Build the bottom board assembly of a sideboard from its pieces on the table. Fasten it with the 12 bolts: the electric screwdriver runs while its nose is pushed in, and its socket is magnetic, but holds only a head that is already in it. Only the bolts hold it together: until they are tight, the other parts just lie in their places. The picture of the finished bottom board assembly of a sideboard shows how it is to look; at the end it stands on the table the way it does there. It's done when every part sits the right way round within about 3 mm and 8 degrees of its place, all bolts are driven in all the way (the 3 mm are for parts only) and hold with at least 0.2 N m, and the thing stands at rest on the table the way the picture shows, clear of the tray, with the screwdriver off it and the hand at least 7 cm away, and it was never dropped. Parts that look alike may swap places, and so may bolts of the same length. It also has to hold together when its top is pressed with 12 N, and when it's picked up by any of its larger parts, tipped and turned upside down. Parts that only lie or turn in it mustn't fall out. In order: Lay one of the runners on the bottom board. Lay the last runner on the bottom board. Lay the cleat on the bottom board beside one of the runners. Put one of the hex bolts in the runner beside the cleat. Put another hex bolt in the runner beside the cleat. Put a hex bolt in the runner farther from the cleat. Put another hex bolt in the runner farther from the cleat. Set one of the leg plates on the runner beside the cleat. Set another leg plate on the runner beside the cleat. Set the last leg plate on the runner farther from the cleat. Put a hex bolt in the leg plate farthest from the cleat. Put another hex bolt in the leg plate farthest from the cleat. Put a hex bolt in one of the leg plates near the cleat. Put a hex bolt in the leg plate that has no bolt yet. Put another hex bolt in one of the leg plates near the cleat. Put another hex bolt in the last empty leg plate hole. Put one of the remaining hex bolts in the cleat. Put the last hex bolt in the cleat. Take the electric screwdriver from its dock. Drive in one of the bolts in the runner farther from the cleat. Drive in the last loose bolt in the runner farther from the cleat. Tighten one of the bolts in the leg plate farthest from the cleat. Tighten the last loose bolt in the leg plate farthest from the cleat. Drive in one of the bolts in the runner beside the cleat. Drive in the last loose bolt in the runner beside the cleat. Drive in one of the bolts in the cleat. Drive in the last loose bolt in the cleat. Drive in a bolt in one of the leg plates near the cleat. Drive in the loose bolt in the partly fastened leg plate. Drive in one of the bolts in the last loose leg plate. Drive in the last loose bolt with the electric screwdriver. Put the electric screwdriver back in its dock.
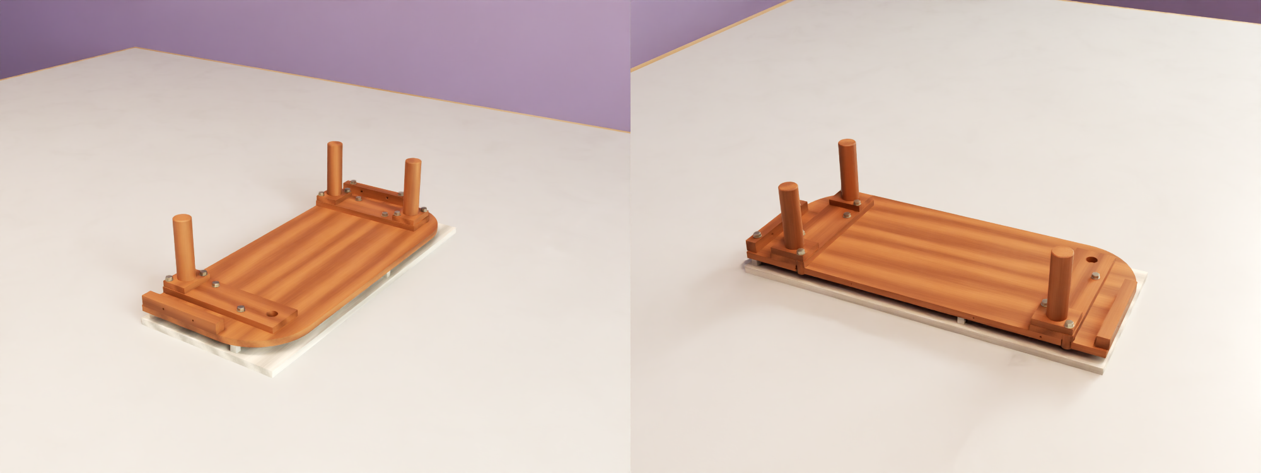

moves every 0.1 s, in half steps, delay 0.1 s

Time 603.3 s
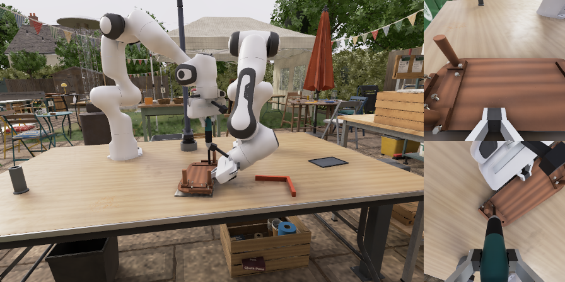C515 R498541487500600500427500432032e404431532 L497584452415552510512500599000e551456506

hold
hold
hold
hold
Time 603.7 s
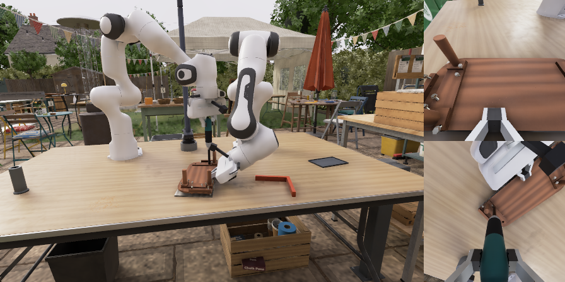C515 R498541487500600500427500432032e404431532 L497584452415552510512500599000e551456506

hold
hold
hold
hold
